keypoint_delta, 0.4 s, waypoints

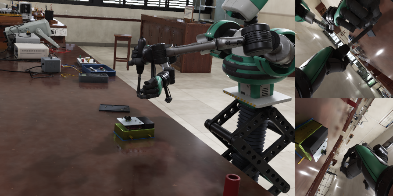R -13 381 1446, -90 23 -36, 36 -2 -93, 0, tips 18 40 106, 19 53 108, 7 45 64, -10 42 58, -22 41 52. L -64 239 1476, -88 10 47, -48 -19 -86, 0, tips 36 -63 103, 20 -36 70, 5 -35 70, -9 -30 67, -21 -29 65. Base. Camera 540, 2 26 97, 100 -8 0

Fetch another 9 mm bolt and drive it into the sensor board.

R500508501t500504498i501497498m500500500r500500500l500500500 L500498500501502500501502500t499498499i502493486m500490486r499490485l498488483 B500500500
